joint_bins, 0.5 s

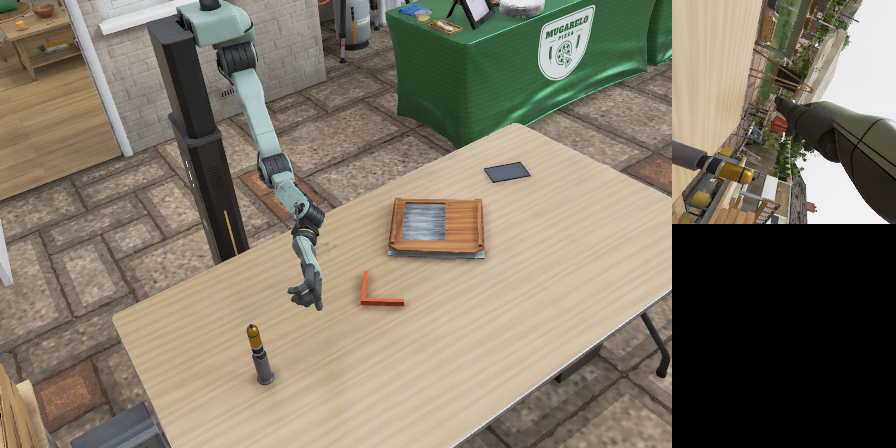R joints 96 40 65 -54 -37 -24, -162 -810 248, -92 -29 -27, 27 -96 11, 0, tips 79 115 96, 30 97 126, 6 101 133, -17 94 126. Torso joints 599. Base. Camera -449 -1860 1331, 31 71 -63, 88 -47 -10

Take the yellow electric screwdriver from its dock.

128 129 132 133 125 122 1 128 128 128 128 128 128 128 128 128 128 128 128 88 128 128 128
